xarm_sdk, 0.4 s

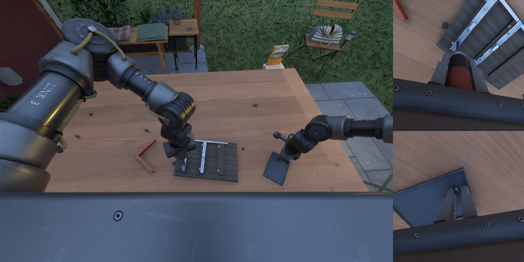R 385 -425 16, 4 -4 -100, 79 -62 6, 12. L 346 61 152, 1 0 -100, 34 -94 0, 31. Base. Head 0 60. Camera 116 0 754, 50 0 -87, 0 -100 0
right.set_servo_cartesian([384.6, -424.6, 16.3, 176.8, 0.2, 52.0])
right.set_gripper_position(95)
left.set_servo_cartesian([346.2, 60.5, 151.9, -179.9, -0.6, 19.9])
left.set_gripper_position(243)
base.move(0.0, 0.0, 0.0)
head.move(-0.1, 60.0)

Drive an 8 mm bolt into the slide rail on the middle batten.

right.set_servo_cartesian([383.6, -427.2, 13.8, 180.3, 0.2, 51.9])
right.set_gripper_position(118)
left.set_servo_cartesian([346.4, 60.4, 150.5, -180.0, -0.6, 19.9])
left.set_gripper_position(80)
head.move(0.0, 60.0)
